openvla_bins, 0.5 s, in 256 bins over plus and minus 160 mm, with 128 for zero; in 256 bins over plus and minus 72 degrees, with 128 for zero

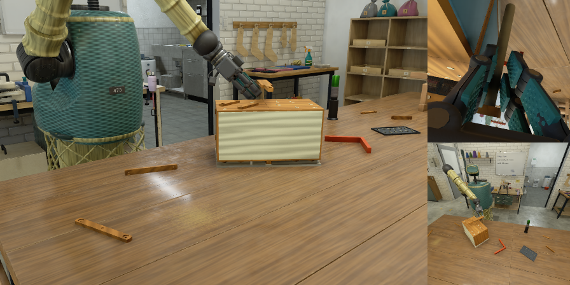R 132 -164 1253, 70 71 6, 20 -28 94, 15. Base. Camera 387, -1 -96 -29

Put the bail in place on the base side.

128 151 132 128 128 128 0 128 128 128
